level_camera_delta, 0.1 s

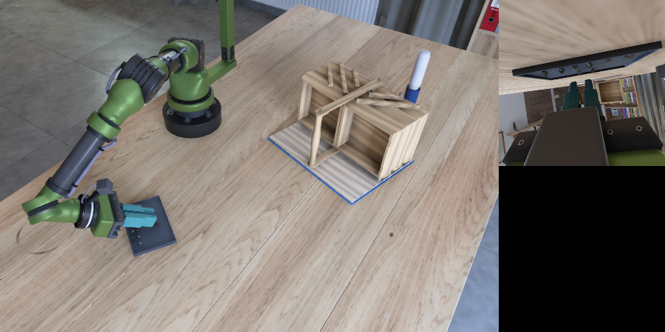R -221 735 601, 78 53 34, -39 0 92, 12. Camera 1533, 0 69 72, 100 -1 0

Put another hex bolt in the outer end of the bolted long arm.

R500504501500500500501
